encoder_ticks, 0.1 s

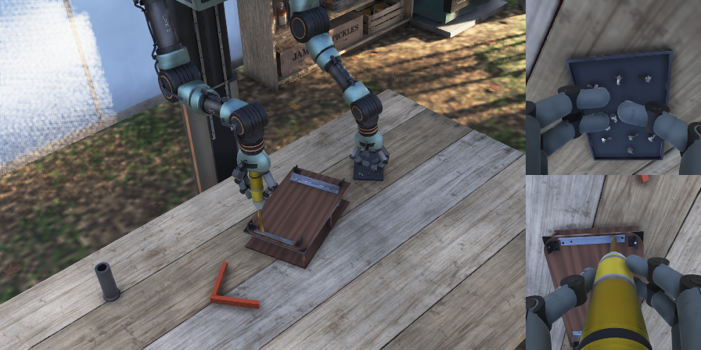R joints 15 3 86 4 -100 159, 496 -258 981, -1 1 -100, -93 -36 0, 23, tips 0 -22 145, 12 18 146, -12 19 146. L joints 18 -5 44 -12 -62 40, 463 213 789, 1 11 -99, -84 -53 -6, 6, tips 0 12 130, 12 -11 131, -12 -11 131. Torso joints 943. Base. Camera 1488 -938 2012, -63 45 -63, 63 77 -8
2215,2086,3021,2088,906,3855,23,0,-22,145,12,18,146,-12,19,146,2251,1991,2548,1908,1340,2502,6,0,12,130,12,-11,131,-12,-11,131,943,0,0,2048

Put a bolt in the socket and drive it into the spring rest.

2214,2086,3017,2089,910,3855,9,0,4,133,12,-1,138,-12,-2,138,2252,1991,2546,1908,1340,2503,6,0,11,130,12,-11,131,-12,-10,131,942,0,0,2048
